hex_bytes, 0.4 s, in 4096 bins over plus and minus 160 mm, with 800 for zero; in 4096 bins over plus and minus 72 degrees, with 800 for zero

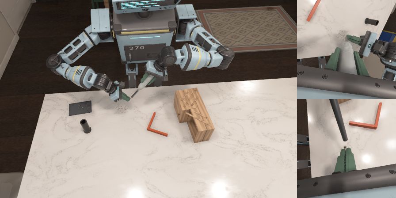R -135 1014 759, 60 80 5, 8 0 -100, 2. L -21 863 763, -54 84 -5, -84 -54 -8, 32. Base. Camera 1166, -1 80 60, 100 1 0

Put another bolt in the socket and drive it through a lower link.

8778397F0800800800FFF800800800800800800FD3800800800
